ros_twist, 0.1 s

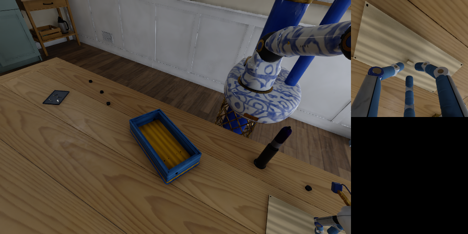R 521 337 56, -1 0 -100, -2 100 0, 28, tips 0 -22 147, 19 11 146, -19 11 146. Base. Camera 851 -33 577, -67 -30 -68, -48 87 9

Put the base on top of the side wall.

twist: {linear: {x: 0.003, y: -0.006, z: -0.048}, angular: {x: 0.00, y: 0.00, z: 0.00}}
gripper: {position: 0.028}
thumb: {thumb_x: 0.000, thumb_y: 0.000, thumb_z: 0.000}
index: {index_x: 0.000, index_y: 0.000, index_z: 0.000}
middle: {middle_x: 0.000, middle_y: 0.000, middle_z: 0.000}
cmd_vel: {linear: {x: 0.000, y: 0.000}, angular: {z: 0.00}}
